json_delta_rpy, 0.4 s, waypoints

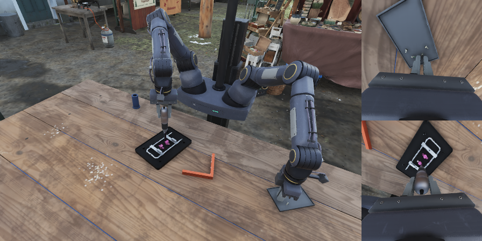R 520 -73 944, -1 -1 -100, 52 -86 0, 34. L 558 472 787, 0 0 -100, 98 20 0, 7. Base. Camera 1104 316 1474, -69 -36 -63, -48 88 2

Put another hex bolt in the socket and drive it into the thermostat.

{"right": {"position": {"x": 0.3, "y": -0.2, "z": -2.2}, "rotation": {"roll": 0.1, "pitch": -0.2, "yaw": 0.1}, "grip": 0.00}, "left": {"position": {"x": 0.2, "y": 0.0, "z": 0.0}, "grip": 0.08}, "base": {"forward": 0.0, "left": 0.7, "turn_left": 0.0}}
